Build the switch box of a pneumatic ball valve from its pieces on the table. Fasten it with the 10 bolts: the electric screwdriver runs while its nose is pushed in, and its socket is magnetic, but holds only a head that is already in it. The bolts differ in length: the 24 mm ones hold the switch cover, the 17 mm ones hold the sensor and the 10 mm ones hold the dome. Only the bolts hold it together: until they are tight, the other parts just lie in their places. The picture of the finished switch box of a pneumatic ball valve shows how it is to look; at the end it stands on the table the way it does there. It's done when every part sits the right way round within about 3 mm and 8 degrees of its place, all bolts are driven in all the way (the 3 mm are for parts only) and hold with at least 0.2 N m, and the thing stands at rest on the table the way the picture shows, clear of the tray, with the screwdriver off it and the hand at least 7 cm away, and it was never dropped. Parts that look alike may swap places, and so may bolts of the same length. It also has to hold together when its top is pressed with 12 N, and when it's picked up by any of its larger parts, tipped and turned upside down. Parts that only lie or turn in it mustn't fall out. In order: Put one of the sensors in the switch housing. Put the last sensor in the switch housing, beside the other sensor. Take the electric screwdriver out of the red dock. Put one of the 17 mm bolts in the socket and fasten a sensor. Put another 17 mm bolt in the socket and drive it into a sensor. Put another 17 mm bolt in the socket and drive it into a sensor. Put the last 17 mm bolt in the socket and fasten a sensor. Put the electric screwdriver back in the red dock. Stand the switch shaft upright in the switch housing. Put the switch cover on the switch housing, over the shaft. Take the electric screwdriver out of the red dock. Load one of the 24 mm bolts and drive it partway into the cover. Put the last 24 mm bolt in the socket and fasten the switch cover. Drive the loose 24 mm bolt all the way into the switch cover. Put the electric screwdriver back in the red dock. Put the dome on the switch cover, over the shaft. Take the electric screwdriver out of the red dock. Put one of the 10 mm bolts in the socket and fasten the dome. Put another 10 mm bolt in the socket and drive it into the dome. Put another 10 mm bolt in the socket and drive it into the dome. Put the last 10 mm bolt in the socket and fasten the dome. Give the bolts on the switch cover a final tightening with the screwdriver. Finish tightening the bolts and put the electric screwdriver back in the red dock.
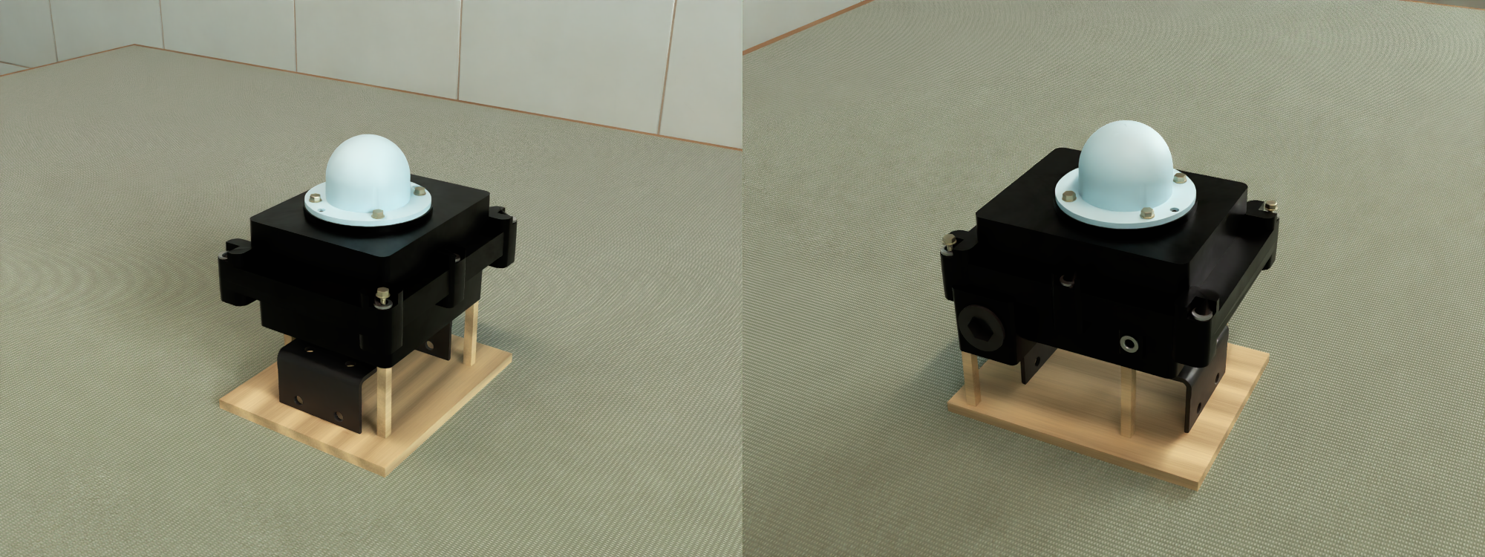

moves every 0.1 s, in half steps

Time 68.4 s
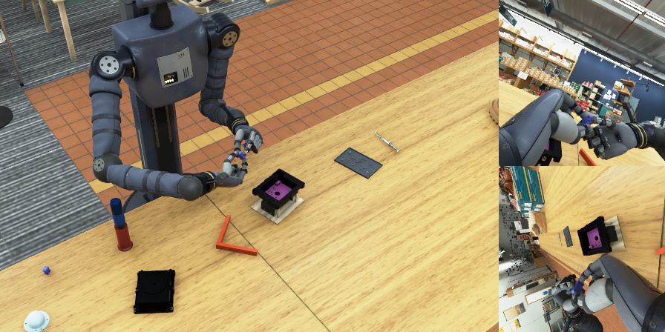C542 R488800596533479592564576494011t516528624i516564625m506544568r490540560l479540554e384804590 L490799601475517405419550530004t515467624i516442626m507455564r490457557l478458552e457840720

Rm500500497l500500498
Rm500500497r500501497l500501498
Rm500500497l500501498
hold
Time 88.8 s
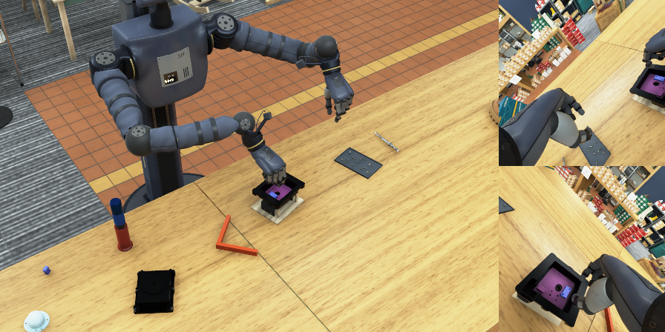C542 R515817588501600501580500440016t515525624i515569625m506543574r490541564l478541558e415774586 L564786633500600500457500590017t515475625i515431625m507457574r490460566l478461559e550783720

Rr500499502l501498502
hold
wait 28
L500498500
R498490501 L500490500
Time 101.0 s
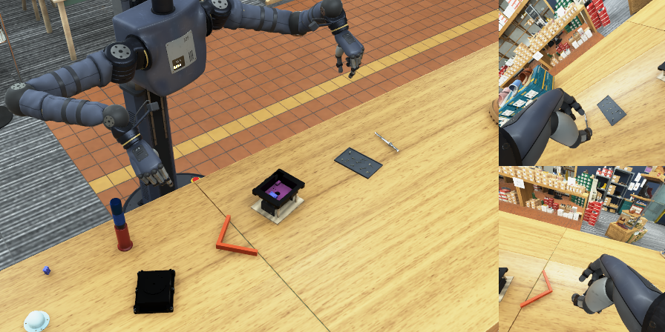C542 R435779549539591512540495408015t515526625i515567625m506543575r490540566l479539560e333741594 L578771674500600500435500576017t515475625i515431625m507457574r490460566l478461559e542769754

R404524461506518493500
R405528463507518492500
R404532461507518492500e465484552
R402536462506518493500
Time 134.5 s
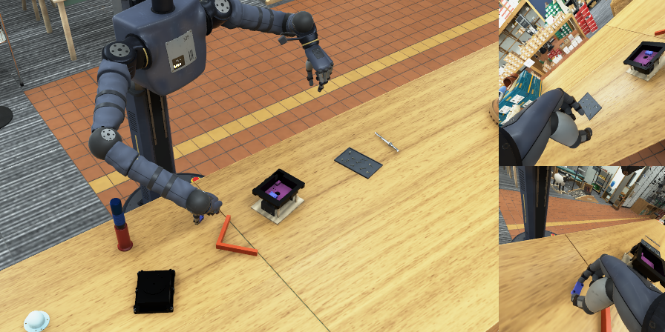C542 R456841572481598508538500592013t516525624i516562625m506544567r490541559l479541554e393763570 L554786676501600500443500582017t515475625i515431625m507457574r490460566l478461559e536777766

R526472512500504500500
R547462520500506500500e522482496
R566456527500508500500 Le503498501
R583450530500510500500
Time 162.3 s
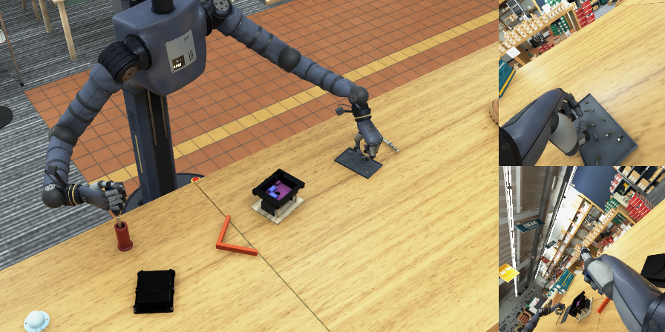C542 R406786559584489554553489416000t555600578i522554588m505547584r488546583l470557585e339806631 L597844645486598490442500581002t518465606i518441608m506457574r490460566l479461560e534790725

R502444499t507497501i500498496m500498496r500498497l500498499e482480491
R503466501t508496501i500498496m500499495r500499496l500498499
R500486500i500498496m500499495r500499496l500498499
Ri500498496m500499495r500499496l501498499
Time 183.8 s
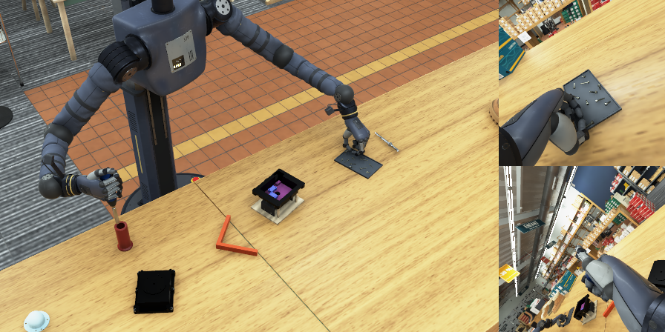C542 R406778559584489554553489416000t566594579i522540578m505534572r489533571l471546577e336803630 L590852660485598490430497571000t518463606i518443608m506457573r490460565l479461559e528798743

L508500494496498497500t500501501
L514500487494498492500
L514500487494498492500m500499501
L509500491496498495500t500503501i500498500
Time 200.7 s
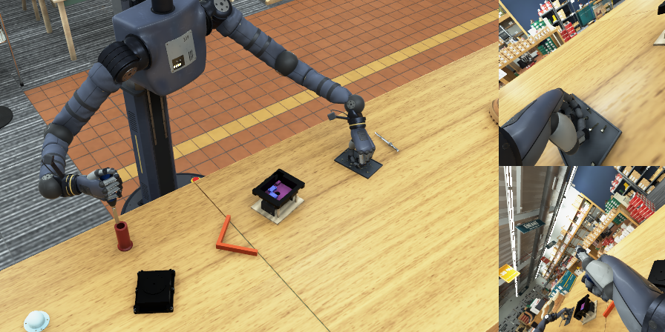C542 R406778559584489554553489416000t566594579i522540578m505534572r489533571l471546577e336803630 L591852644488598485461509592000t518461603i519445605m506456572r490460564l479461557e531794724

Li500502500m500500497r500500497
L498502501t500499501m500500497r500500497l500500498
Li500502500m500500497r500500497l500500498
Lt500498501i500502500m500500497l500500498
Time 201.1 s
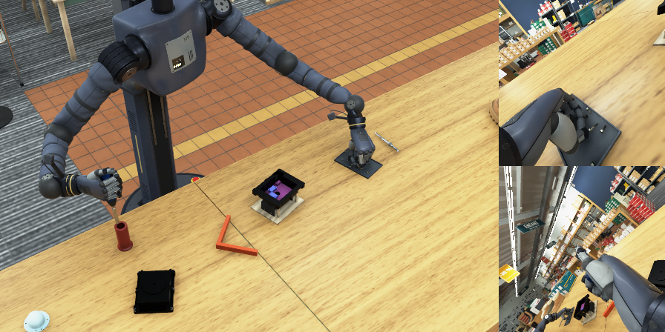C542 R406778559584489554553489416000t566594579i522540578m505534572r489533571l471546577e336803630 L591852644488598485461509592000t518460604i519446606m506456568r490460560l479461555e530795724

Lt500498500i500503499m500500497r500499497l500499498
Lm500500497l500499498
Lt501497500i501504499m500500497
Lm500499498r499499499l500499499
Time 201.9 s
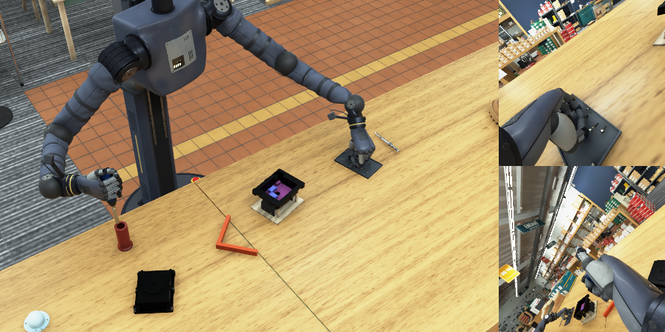C542 R406778559584489554553489416000t566594579i522540578m505534572r489533571l471546577e336803630 L591852644488598485461509592000t518460605i520447607m506455563r490458557l478458551e531794724

Lr500498499
hold
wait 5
L499498503
L499492503
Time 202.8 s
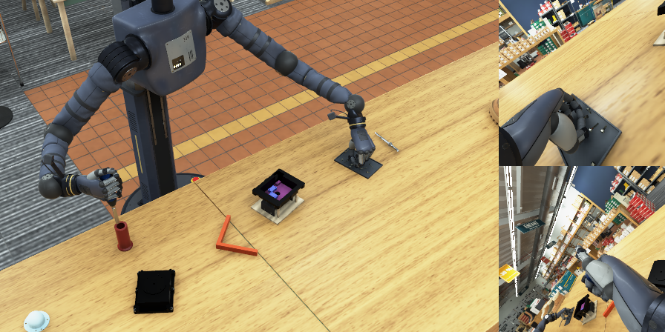C542 R406778559584489554553489416000t566594579i522540578m505534572r489533571l471546577e336803630 L591852644487598485461509592000t518460605i520447607m506455562r490457556l478458551e531795725

L501486502t500496498i500504498
L501482502
L501480502
L502480499
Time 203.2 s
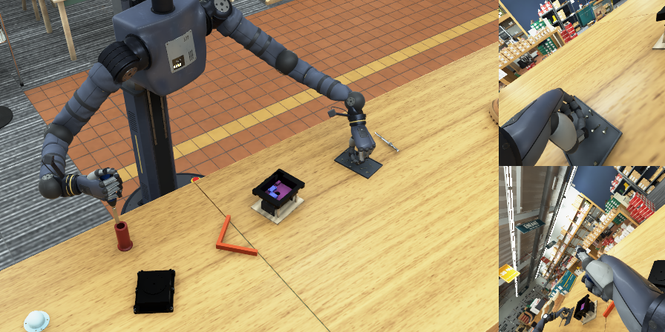C542 R406778559584489554553489416000t566594579i522540578m505534572r489533571l471546577e336803630 L591848644488598485461509592000t518460605i519447607m507455562r490457556l478458551e531794726

L502486499
L500494500
hold
hold
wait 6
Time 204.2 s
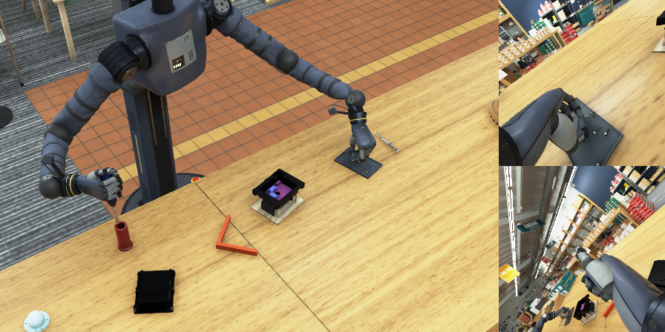C542 R406778559584489554553489416000t566594579i522540578m505534572r489533571l471546577e336803630 L591847644488598485461509592000t518460605i519447607m507455562r490457556l478458551e531794727

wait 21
R504496503 L500498500
R518492509500498500500 L498488501499498503500
R536486516500496500500 L496476500498498505500
R554476525500494500500 L492472502496496511500
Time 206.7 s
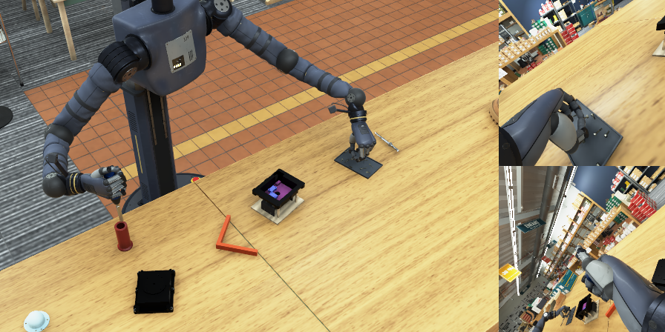C542 R410777561583489555554489417000t566594579i522540578m505534572r489533571l471546577e337804629 L590844644486598485460509591000t518460605i519447607m507455562r490457556l478458551e532793727

R567468535502492499500 L488470503494494516500
R578468538504492498500e503500488 L484472503492492519500
R585470539504490498500l500499498 L479472503491490522500
R589468540502490499500 L475474503491490522500
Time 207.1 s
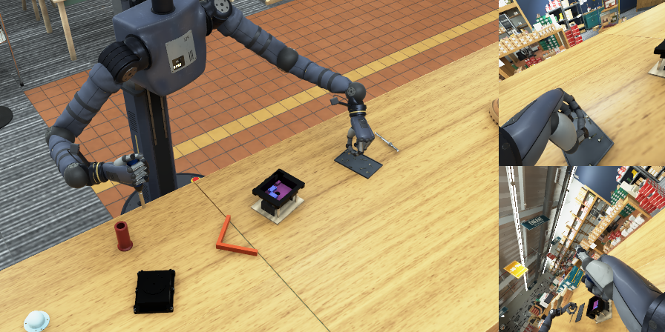C542 R426771569578486561560491420000t566594579i522540578m505534572r489533571l471546577e338804626 L586838644474594478453508588000t518460605i519447607m507455562r490457556l478458551e532794731

R589468540502490499500m500501494 L474476506491490522500
R589468542504490498500e514492460 L473480504490488525500
R589466544504490498500 L472482502490488525500
R589466542504490498500 L472486502490490525500e492508521
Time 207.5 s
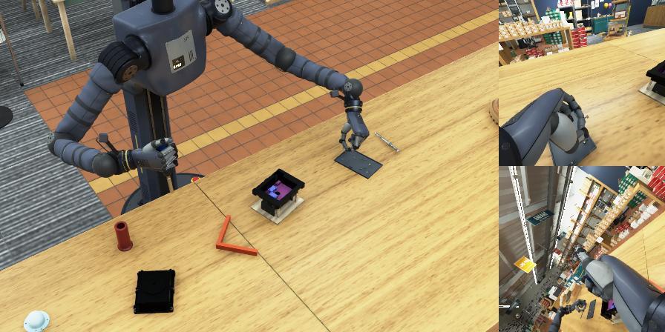C542 R446763578573483567566491426000t566594579i522540578m505534571r489533571l471545577e342803618 L580833644460586468445506583000t518460605i519447607m507455562r490457556l478458551e530797735

R586466541504488498500 L470488503490490525500
R588466540504488498500 L471490500489490523500
R589466542504490498500e541480432 L473492499491490522500
R589468542504490498500m500501494 L473492499491490524500
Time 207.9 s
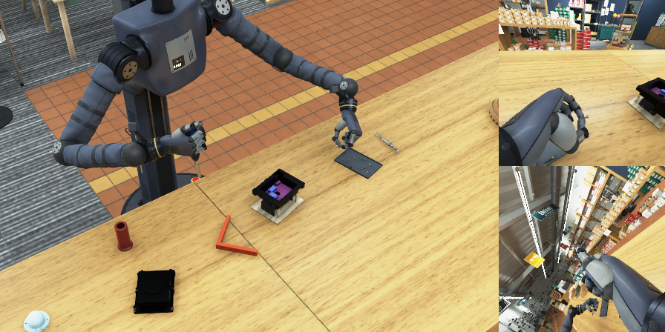C542 R465756588565479573573492432000t566594579i522540578m505534571r489533570l471545577e351801604 L573830644449575458438502578000t518460605i519447607m507455562r490457556l478458551e528800740

R588468540504488498500i500499495 L473492499490490525500
R586466537504488498500r500500495 L471494500490490525500
R586466537502490499500 L471492498490490525500
R585468539503490501500 L471492498489490523500
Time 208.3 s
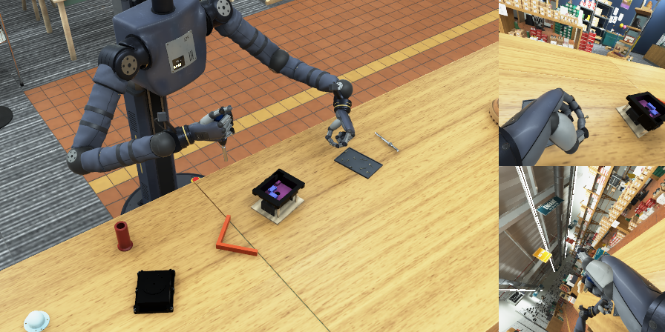C542 R483749597557475578579492440000t566594579i522539578m505533571r489533570l471545577e367798592 L567828643440561448432495573000t518460605i519447607m507455562r490457556l478458551e524804743

R584468542504490500500m500501494l500499498e581478457 L470492497491490522500
R583466540504490498500e588480465 L467492496490488525500
R584466538504490498500e593482472 L467492496490488525500
R586468537504490498500i500500495m500501494e597482476 L467494496490490525500
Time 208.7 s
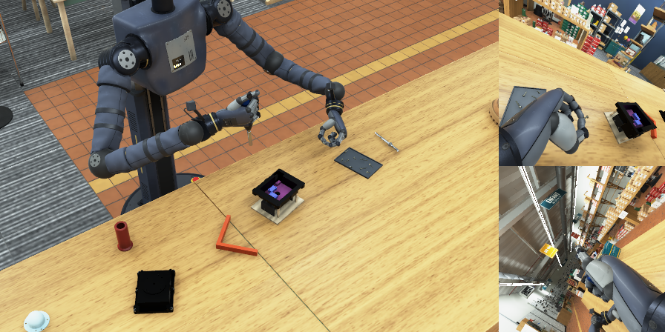C542 R501742606549471582584493447000t566594579i522539578m505533571r489532570l471545577e386795585 L559826642435546439427488568000t518460605i519447607m507455562r490457556l478458551e519808746

R589466538502490499500l500499498 L470492492489490523500
R589464538502490499500 L469490490491490522500
R589464540504490498500e604478504 L471488490491490522500
R589466542504490498500 L472488487490492520500
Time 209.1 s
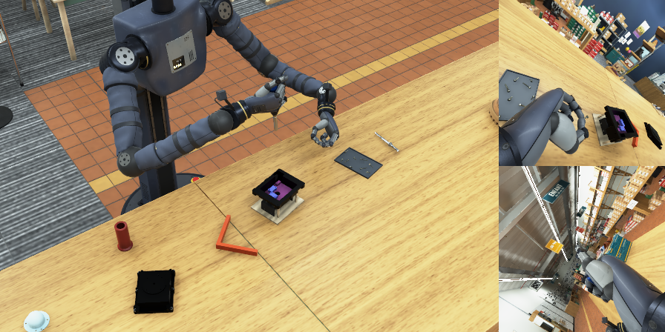C542 R520734615541468585589492454000t566594579i522539577m505533570r489532570l471544577e409792584 L553823639434530431425480563000t518460605i519447607m507455562r490457556l478458551e514812748

R587466543502492499500m500501494 L473488484492492517500
R585470539502492499500l500499498e593474523 L476488482495494513500
R576472535502494499500 L478486482496496511500
R559480527500496500500 L483488482
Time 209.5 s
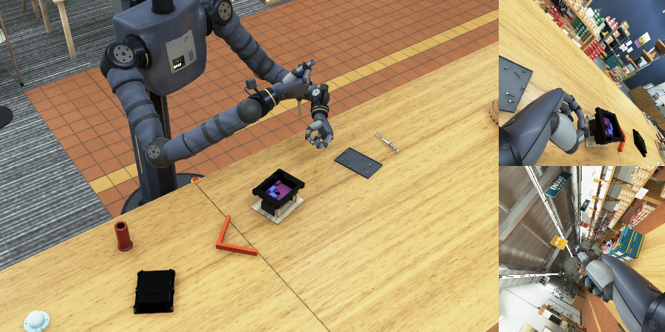C542 R538728624535465587591492460000t566594579i522539577m505533570r489532569l472544576e430788590 L548820635435519427424475560000t518460605i519447607m507455562r490457556l478458551e510814748

R537486518500498500500r500500495 L485488483
R517492508 L490490489
hold
Rm500501494l500499498
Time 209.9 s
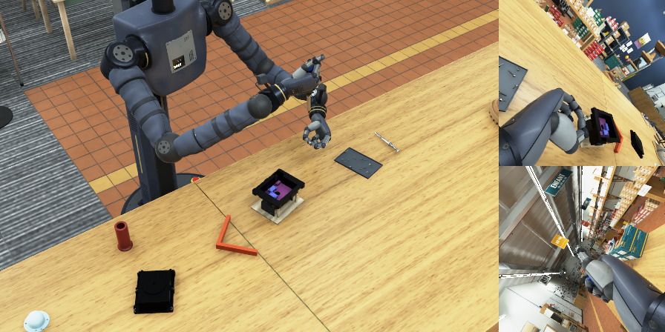C542 R543726626534465587592492461000t566594579i522539577m505533570r489532569l472544576e435786593 L546818633435519426424474560000t518460605i519447607m507455562r490457556l478458551e510814747

hold
hold
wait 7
Lt500495498
hold
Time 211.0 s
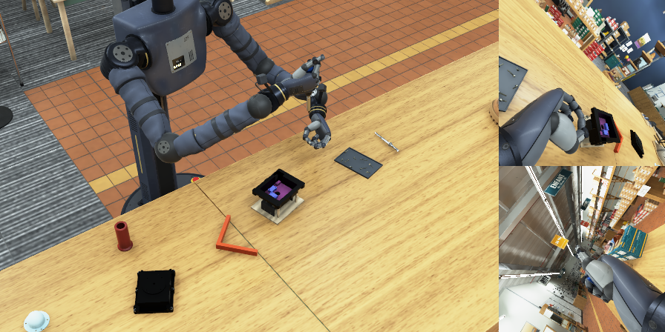C542 R543726626534465587592492461000t566594579i522539577m505533570r489532569l472543576e435786593 L546818633435519427425475560000t518460605i519447607m507455562r490457556l478458551e510814747

hold
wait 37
R500504500 L500500500498498501500
R501520497502498499500 L500500500497496499500
R504540494504498500500 L498500501496492500500
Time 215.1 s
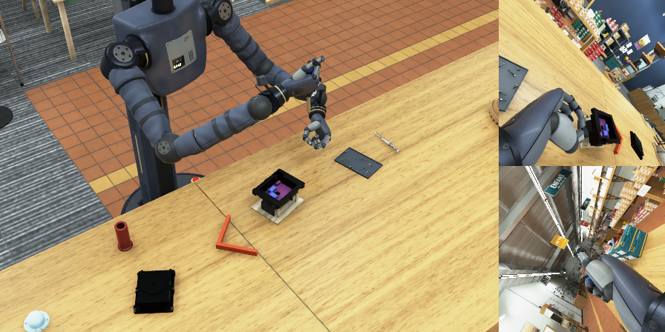C542 R543728626533464587592492462000t566594579i522539577m505533570r489532569l472543576e435788594 L546818633436518425424475560000t518460606i519447607m507455562r490457556l478458551e510815747

R510562489510500502500 L499498503496492500500
R515580484514500502500 L499498503496492500500
R514594487516498501500i500500495
R512600492516498501500l500499497e497552559 L498500501
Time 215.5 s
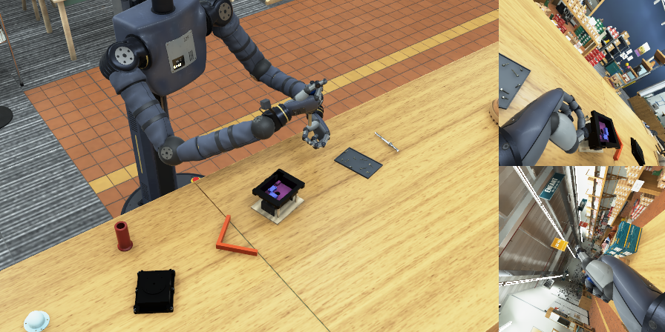C542 R546745622533456583592497462000t566594579i522539577m505533570r489532569l472543576e435800605 L546818633440516422421477556000t518460606i519447607m507455562r490457556l478458551e507816748

R512596501514498502500m500501494
R511584508512498503500
R506562513
R502538513503500501500
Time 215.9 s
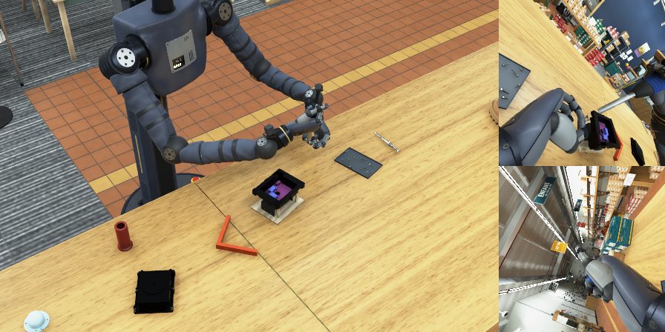C542 R548763623533449579593502463000t566594579i522539577m505532569r489532569l472543576e435807615 L546818633440516422421477556000t518460606i519447607m507455562r490457556l478458551e507816748

R499516507m500501494
hold
Ri500500495 Lt501495497
hold
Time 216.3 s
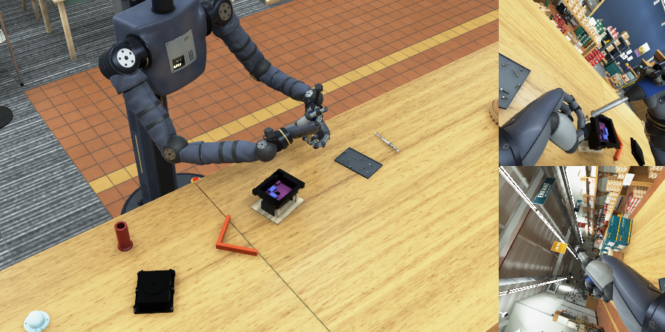C542 R548765624533448579593502463000t566594579i522539577m505532569r489532569l472543576e434808617 L546818633440516422421477556000t518460606i519447607m507455562r490457556l478458551e507816748

hold
hold
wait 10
L499496498
L496492497
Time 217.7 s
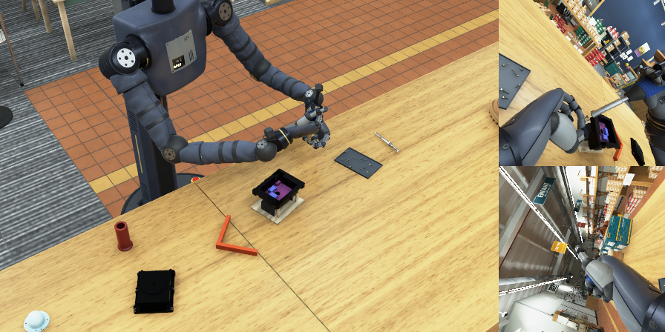C542 R548765624533449579593502463000t566594579i522539577m505532569r489532569l472543576e434808617 L546818633440516422421477556000t518460606i519447607m507455562r490457556l478458551e507816748

L496492495
L498496496
L499498498
hold
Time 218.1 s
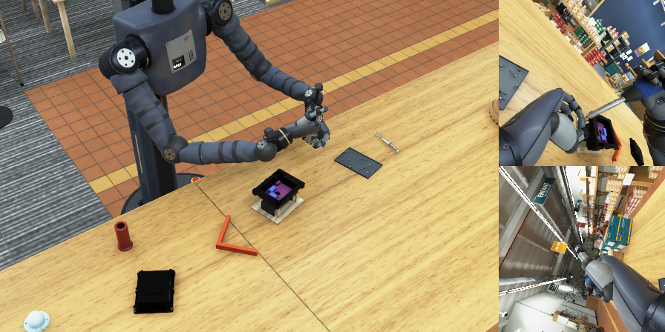C542 R548765624533449579593502463000t566594579i522539577m505532569r489532569l472543576e434808617 L546817632440516422421477556000t518460606i519447607m507455562r490457556l478458551e507816748

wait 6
Li501504498
hold
hold
hold
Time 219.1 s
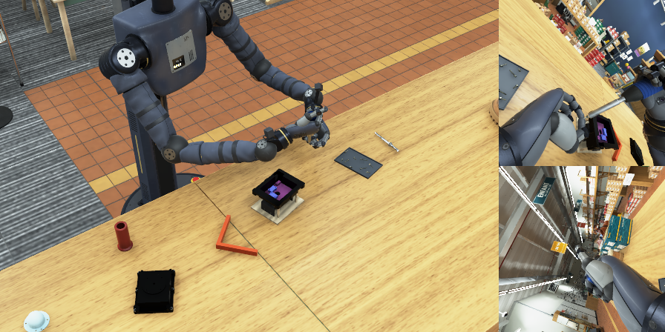C542 R548765624533449579593502463000t566594579i522539577m505532569r489532569l472543576e434808617 L546817632440516422421477556000t518460606i519447607m507455562r490457556l478458551e507816748

hold
L499496498
hold
hold
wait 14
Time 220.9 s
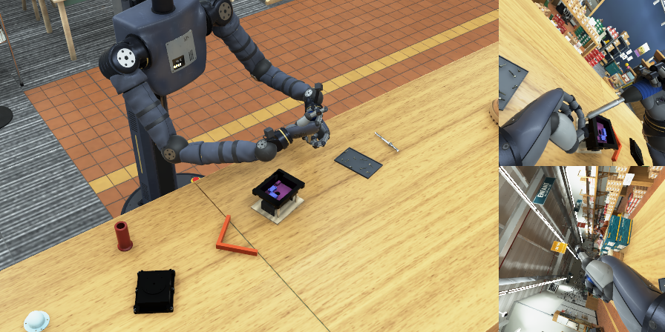C542 R548765624533449579593502463000t566594579i522539577m505532569r489532569l472543576e434808617 L546817632440516422421477556000t518460606i519447607m507455562r490457556l478458551e508816747

L500498500500502500500
L500498500500510504500
L501498497502516508500
L501498497501520511500
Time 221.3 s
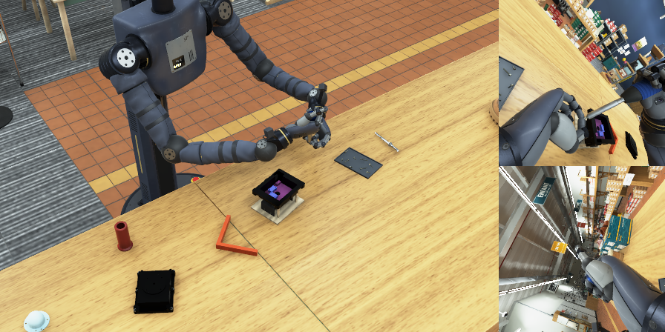C542 R548765624533449579593502463000t566594579i522539577m505532569r489532569l472543576e434808617 L546816632433514427427473562000t518460606i519447607m507455562r490457556l478458551e510815745

L501498497501522511500
L500498500502522508500
L500498500502520508500
L500500500501520511500
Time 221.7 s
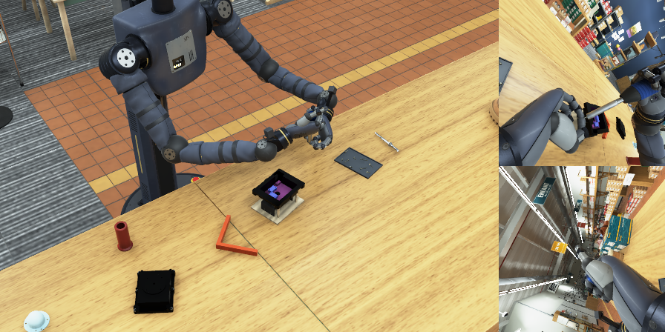C542 R548765624533448579593502463000t566594579i521539577m505532569r489532569l472543576e434808617 L545816632421509439440468573000t518460606i519447607m507455562r490457556l478458551e514812740

L500500500501518511500
hold
L500500500500504500500
hold
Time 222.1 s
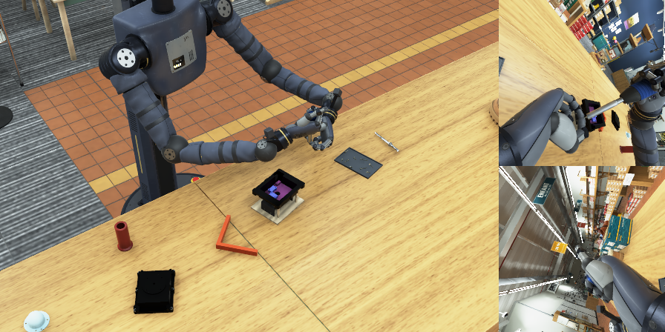C542 R548765624533448579593502463000t566594579i521539577m505532569r489532568l472543576e434808617 L545816632417506444446466577000t518460606i519447607m507455562r490457556l478458551e517810736

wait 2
Li500503499
L499502503t500496497
L497504504
L498506505
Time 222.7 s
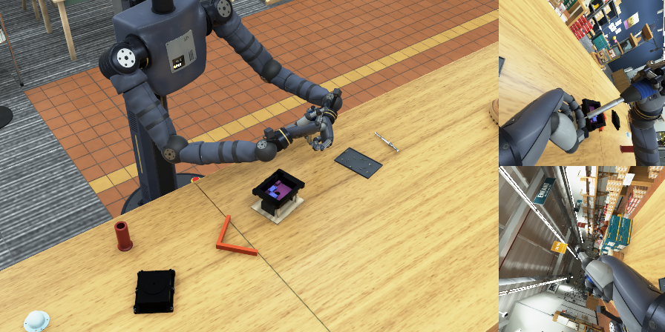C542 R548766624533448579593502463000t566594579i521539577m505532569r489532568l472543576e434808617 L545816632417506444446466577000t518460606i519447608m507455562r490457556l478458551e517810736

L500506504m500500501
L499506503i500502499r500500501
hold
Lr500501501
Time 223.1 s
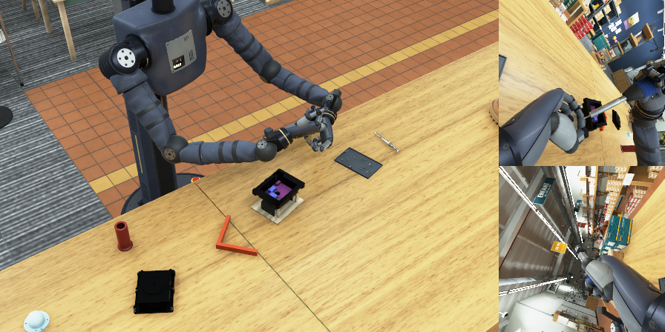C542 R548765624533448579593502463000t566594579i521539577m505532569r489532568l472543576e434808617 L545818633417506444446466577000t518460605i519447607m507455563r490457556l478458551e516811737

Ll500500501
Lm500500501
Lt501497498
Rr500500495 Lt501499500i501503498
